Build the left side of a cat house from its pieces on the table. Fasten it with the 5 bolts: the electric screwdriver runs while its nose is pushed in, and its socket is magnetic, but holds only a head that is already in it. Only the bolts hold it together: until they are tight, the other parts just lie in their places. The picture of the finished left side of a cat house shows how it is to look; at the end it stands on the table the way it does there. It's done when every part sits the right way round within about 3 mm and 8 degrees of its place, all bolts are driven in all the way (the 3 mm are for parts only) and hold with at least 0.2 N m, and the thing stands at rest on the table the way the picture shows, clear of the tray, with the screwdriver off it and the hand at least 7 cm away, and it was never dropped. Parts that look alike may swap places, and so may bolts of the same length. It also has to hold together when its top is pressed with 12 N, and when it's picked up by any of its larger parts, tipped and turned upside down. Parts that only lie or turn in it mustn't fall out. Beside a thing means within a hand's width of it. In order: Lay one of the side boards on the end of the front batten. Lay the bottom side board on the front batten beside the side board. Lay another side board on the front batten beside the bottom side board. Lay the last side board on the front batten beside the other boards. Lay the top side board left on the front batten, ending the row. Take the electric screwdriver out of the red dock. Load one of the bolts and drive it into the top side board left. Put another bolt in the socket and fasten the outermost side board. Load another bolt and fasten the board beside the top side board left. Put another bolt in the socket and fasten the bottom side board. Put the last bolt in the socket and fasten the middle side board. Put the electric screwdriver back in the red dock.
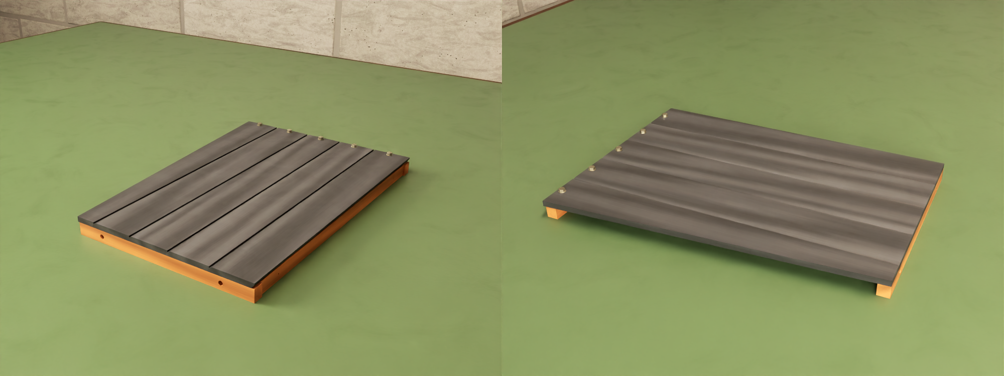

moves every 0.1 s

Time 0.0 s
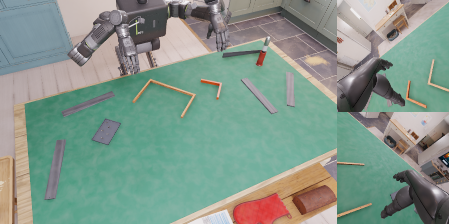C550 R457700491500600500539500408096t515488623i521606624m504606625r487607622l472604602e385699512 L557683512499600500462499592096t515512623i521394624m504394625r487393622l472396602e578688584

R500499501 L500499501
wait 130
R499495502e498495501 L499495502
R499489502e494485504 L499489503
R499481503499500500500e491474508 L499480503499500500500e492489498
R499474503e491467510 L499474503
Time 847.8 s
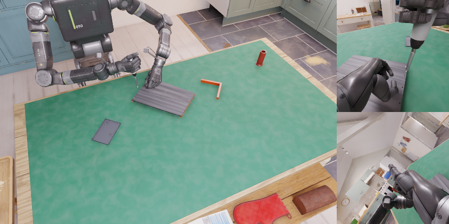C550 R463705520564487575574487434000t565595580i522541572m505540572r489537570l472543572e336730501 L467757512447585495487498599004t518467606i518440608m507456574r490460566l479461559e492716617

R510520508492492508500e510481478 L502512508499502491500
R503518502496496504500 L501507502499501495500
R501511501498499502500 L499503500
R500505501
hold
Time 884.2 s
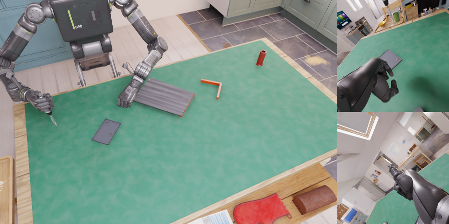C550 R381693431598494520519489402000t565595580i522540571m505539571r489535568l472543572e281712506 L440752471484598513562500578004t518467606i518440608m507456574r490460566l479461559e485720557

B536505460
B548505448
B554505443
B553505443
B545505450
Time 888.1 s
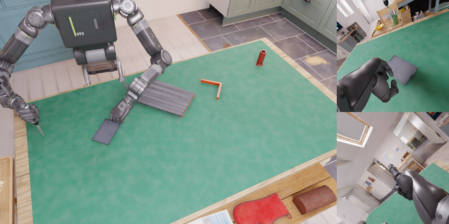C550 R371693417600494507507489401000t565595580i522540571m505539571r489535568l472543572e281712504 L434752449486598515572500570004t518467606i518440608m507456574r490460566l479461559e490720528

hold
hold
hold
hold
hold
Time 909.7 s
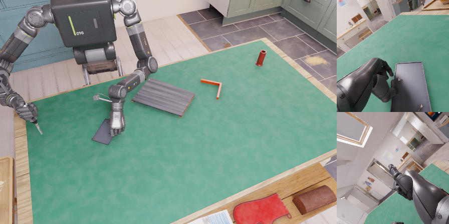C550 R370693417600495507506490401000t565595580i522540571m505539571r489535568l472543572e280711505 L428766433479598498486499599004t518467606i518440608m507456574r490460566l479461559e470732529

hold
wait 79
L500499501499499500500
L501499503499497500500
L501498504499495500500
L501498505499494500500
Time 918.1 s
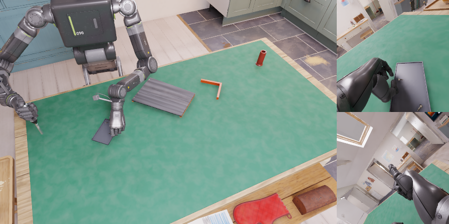C550 R370693417600495507506490401000t565595580i522540571m505539571r489535568l472543572e280711505 L428766434479598497483500598004t518467606i518440608m507456574r490460566l479461559e470733530

L501498505499495500500
hold
L501499502500499500500
hold
L500499501
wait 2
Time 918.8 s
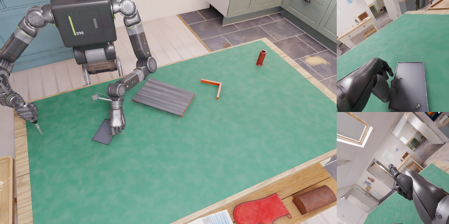C550 R370693417600495507506490401000t565595580i522540571m505539571r489535568l472543572e280711505 L428765435479598495478500598004t518467606i518440608m507456574r490460566l479461559e469734532

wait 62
Lt500499500i500501500
L500500502
L498501503t500495498i500505498m500500499r500500499l500500499
L497503505t501490495i502509495m500500497r500500497l500500498
L496505505t502486492i503513492l501500497
L497507505t501488494i502510494m500500497r500500497
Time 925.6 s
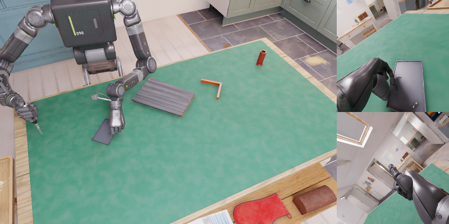C550 R370693417600495507506490401000t565595580i522540571m505539571r489535568l472543572e280711505 L427767436479598495478500598000t519459603i520447604m507456572r490460564l479461557e468734533

L498508504t501491496i501507497m500500497r500500497l501499497
L500508503m500500497
L501506502t499504503i499496504m499500500r500500499l500500499
L500504500i499496503m499499504r500500505l500501505
L500501498
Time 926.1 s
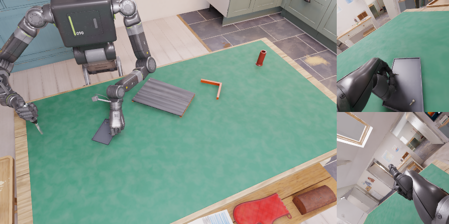C550 R370693417600495507506490401000t565595580i522540571m505539571r489535568l472543572e280711505 L426771437479598495478500598000t518461606i519445607m506456570r490460562l479461556e468735534

L499499496m500500502r500499503
L501499496m500500502r500500501l500500501
L501499495
L501499495m500500502
L499499495
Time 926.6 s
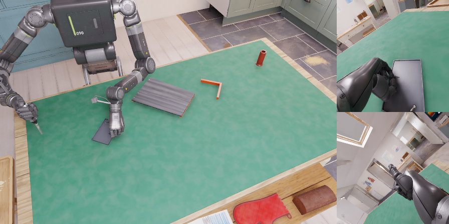C550 R370693417600495507506490401000t565595580i522540571m505539571r489535568l472543572e280711505 L426771434479598495478500598000t517462607i519444608m506456574r490460566l479461560e467735532

L499499496
L498499496
L498499497
L497499496
L496498496
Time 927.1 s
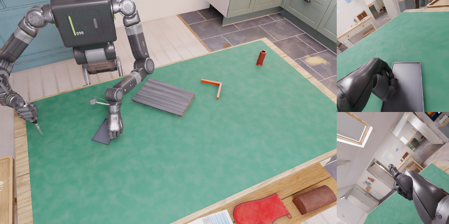C550 R370693417600495507506490401000t565595580i522540571m505539571r489535568l472543572e280711505 L425771432479598495478500598000t517462607i519443608m506456574r490460566l479461560e465734530

L496498496
L495498498
L495499499
L495499500
L496499500
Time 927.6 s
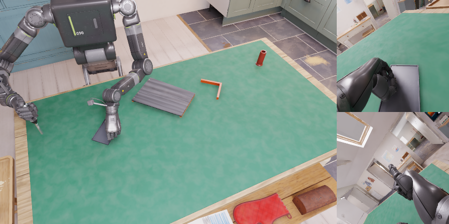C550 R370693417600495507506490401000t565595580i522540571m505539571r489535568l472543572e280711505 L422770430479598495478500598000t517462607i519443608m506456574r490460566l479461560e463734528

L495499500
L495499501
L494499501
L496498502
L498497502
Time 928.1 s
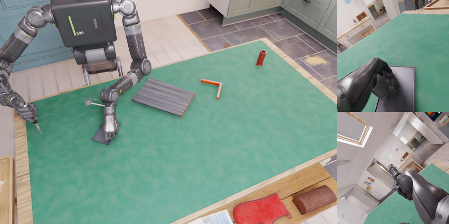C550 R370693417600495507506490401000t565595580i522540571m505539571r489535568l472543572e280711505 L419770430479598495478500598000t517462607i519443608m506456574r490460566l479461560e461734528

L500495502
L502494501500499501500t500501500i500499500
L503494503499491502500t500504500i499496500e498501502
L503494506498482503500e497503504
L501495509497474504500e491505506
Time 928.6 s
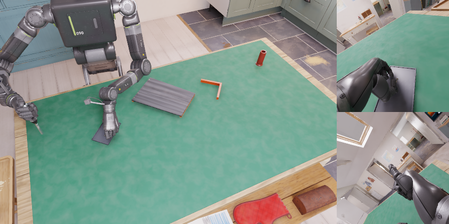C550 R370693417600495507506490401000t565595580i522540571m505539571r489535568l472543572e280711505 L420768431478597491467501594002t517465606i518440608m506456575r490460566l479461560e461734529

L502495509497470504500i500499500
L502495510497469504500
L503496510497469504500e475507507
L503496510497471504500e485502501
L502496508497476504500
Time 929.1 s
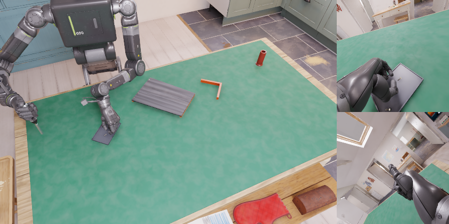C550 R370693417600494507506490401000t565595580i522540571m505539571r489535568l472543572e280711505 L422766435479595475424501565004t517466606i518439608m506456575r490460566l479461560e452737532

L502497505498484502500
L501499503
hold
hold
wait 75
L500499501
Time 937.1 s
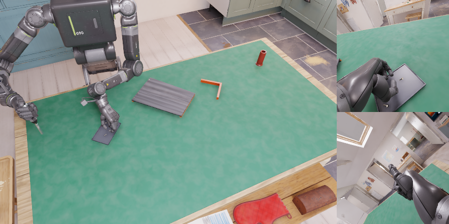C550 R370693417600495507506490401000t565595580i522540571m505539571r489535568l472543572e280711505 L422766436481594471416500554004t517466606i518439608m506456575r490460566l479461560e449738532

L498501498e502498495
L495502496e503496491
L494505493500499501500e502495488
L493506493
L495508494e500495491
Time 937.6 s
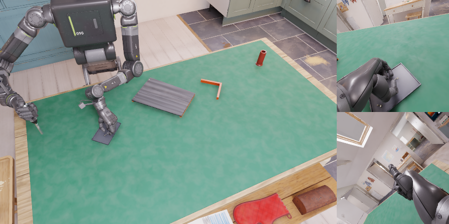C550 R370693417600495507506490401000t565595580i522540571m505539571r489535568l472543572e280711505 L419768434481594471415499553004t517466606i518439608m506456575r490460566l479461560e449736528

L497507496500500500500
L499506498e505496493
L500506500
Le505497496
hold
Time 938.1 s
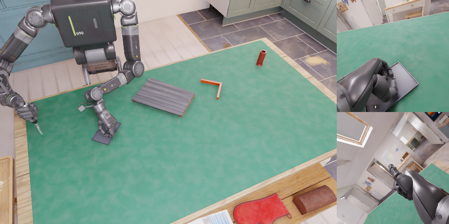C550 R370693417600495507506490401000t565595580i522540571m505539571r489535568l472543572e280711505 L419771432481594471415500553004t518466606i518439608m506456575r490460566l479461560e451734526

hold
Lt500501500
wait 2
L500500501
hold
L500501501t500499500i500501500
L500502501t500496499i500504499m500500498r500500499l500499499
Lt501493497i501506497m500500497r500500497l500500497
Lt501493497i501507497m500500497l501500497
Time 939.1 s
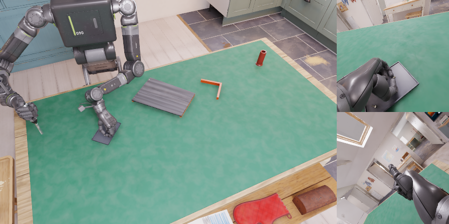C550 R370693418600495507506490401000t565595580i522540571m505539571r489535568l472543572e280711505 L419772433481594471415500553000t518462604i519444606m506456572r490460564l479461558e451734526

Lt500495498m500500497r500500497l501500497
Lm500500497r500500497l501499497
Lt500497500i500503500m500500497
Lt500497499m500500497r500500497l500500498
L500501500t500496499i501504499m500500497l500500498
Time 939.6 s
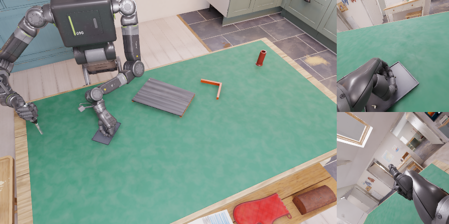C550 R370693418600495507506490401000t565595580i522540571m505539571r489535568l472543572e280711505 L419772433481594471415500553000t518460604i519446606m506456568r490460560l479460554e451734526

Lt500495498i501505498m500500497r500499497l500500498
L500501501m500500497l500499498
Lm500500497r500499498
Lm500499498r500499498
Lm500499498l500499499
Lr499499499
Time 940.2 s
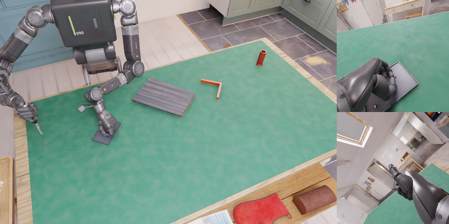C550 R370693418600495507506490401000t565595580i522540571m505539571r489535568l472543572e280711505 L418772433481594471415500553000t518459604i519446606m506455562r490458556l478459551e451734526

Lr499498499
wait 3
Le455513524
L501500501t501491496i501508496m500500501
Lt501488493i502512493e478506512
L503499501t502488493e507499497
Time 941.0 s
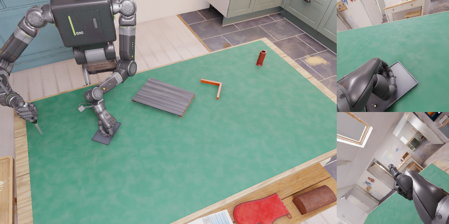C550 R369693418600494507506490401000t565595580i522540571m505539571r489535568l472543572e280711505 L418771433481594471416499554000t518459605i519446606m506455563r490457556l478458551e440737532

L502498501t502487493e508498496
L502495501e508498495
L501491501t502487492m500500499
L500491501e506498495
L499494501
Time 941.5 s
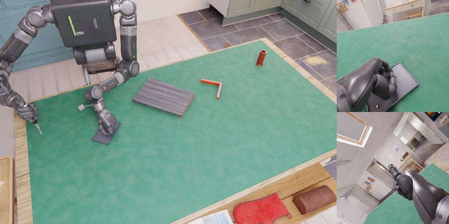C550 R370693417600495507506490401000t565595580i522540571m505539571r489535568l472543572e280711505 L418769433481594471415499553000t518459605i520447607m506455563r490457556l478458551e444737530

hold
hold
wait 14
L501495500499501501500
L502491500499502502500e509499497
L505482503498506505500e524499500
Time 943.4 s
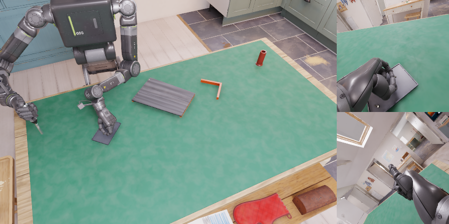C550 R370693417600495507506490401000t565595580i522540571m505539571r489535568l472543572e280711505 L418767433480593470416499554000t518459605i520447607m506455562r490457556l478458551e446736529

L508474507496512509500e539499505
R506498505500499499500 L514470514494517514500
R513497511500498498500 L519471520492521518500e555502529
R525496521501497495500 L524476526492523520500
R536493529501496492500 L527481529491524520500
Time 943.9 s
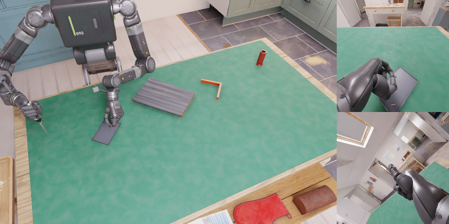C550 R374692421599491509508490401000t565595580i522540571m505539571r489535568l472543572e282713506 L424754440450582472437488577000t518459605i520447607m506455562r490457556l478458551e470737539

R541491535501495490500 L529487532492523521500
R541488538501495489500 L531489535492523521500
R538488535501495490500 L530490534493521521500
R537490531501495491500 L529491532494518519500i502512492
R537492528501495492500 L527492529495516518500e531477530
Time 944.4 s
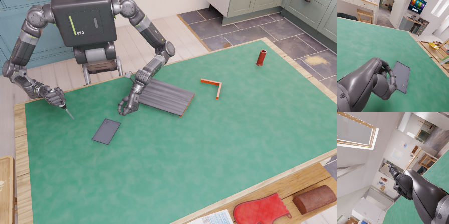C550 R394687438595473517514490402000t565595580i522540571m505539571r489535568l472543572e292724508 L436748456418557488474483595000t518459605i520447607m506455562r490457556l478458551e498726560

R539492530501495491500 L523490524495517518500e511491522
R542491533501495490500 L516487519494517519500
R544491534502495489500e542524509 L508485510495514517500
R544491532502495489500 L502488505497510512500
R545492531501495489500 L499492501498506506500
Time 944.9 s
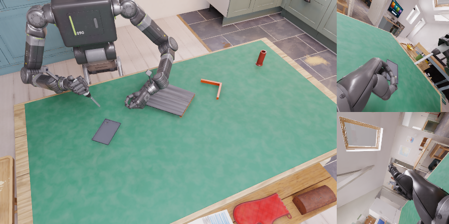C550 R415682454587456524521489403000t565595580i522540571m505539571r489535568l472543572e311736512 L442742465405532506502487599000t519459606i519447607m506455562r490457556l478458551e500725565

R543492530501495490500e552519517
R534493526501496492500
R522494519501497495500
R510497510
hold
